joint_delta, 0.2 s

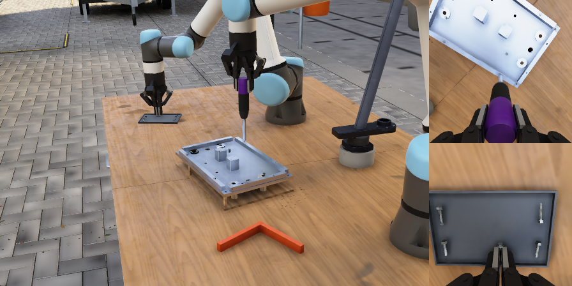R joints -38 16 124 138 91 72, 504 -600 788, -3 0 -100, 94 -34 -3, 2. L joints 52 13 92 105 89 97, 308 -116 999, -1 -2 -100, 71 -70 0, 31. Camera 708 1235 1393, -21 -90 -38, -97 24 -4

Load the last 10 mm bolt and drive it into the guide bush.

R500501501501501500498 L500501506508500500469
